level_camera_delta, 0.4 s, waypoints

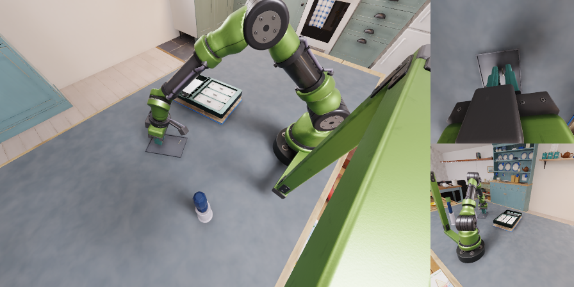R -225 509 353, -31 95 4, 14 0 99, 16. Camera 533, 0 84 55, 100 0 0

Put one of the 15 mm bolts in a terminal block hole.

R500504500500500500494
